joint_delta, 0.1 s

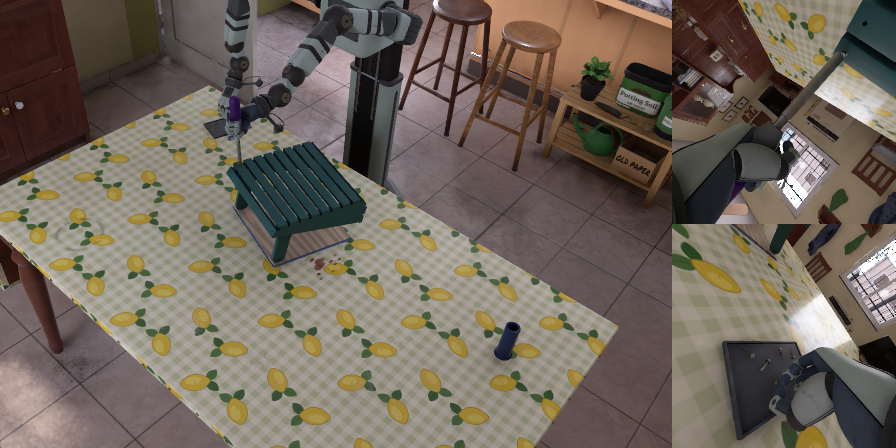R joints 108 7 -12 111 -28 36 -32, 462 -229 15, -1 0 -100, 96 27 -1, 0, tips 15 35 90, 16 45 91, 5 38 53, -8 36 47. L joints 114 -14 -13 62 -4 26 -76, 800 163 309, 86 49 -15, -47 87 14, 0, tips 29 -52 87, 17 -30 59, 5 -29 58, -8 -26 55. Torso joints 746. Base. Camera 1823 1338 1449, -58 -44 -69, -65 75 7

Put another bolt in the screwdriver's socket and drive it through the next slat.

R500500500500500501500500t501506497i501493496m500500500r500500500 L504500500501497496501500t499498499i501492488m499491491r499490489 B500500500
